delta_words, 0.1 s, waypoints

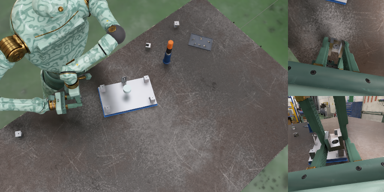R -249 1627 728, 98 3 18, 18 -17 -97, 40. L -251 1599 731, 12 98 -16, 19 -18 -97, 30. Base. Camera 1795, 5 90 42, 100 -6 0

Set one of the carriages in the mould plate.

R left 37 up 2 near 8 tipnear 1 L right 2 down 1 away 2 cw 1 close 30 B500500500
